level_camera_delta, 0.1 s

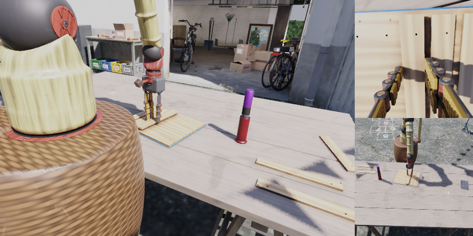R -90 392 882, 0 100 0, -79 0 62, 37. Base. Camera 437, 2 41 91, 100 -4 0

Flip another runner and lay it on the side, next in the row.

R500502500500500500494 B500500500
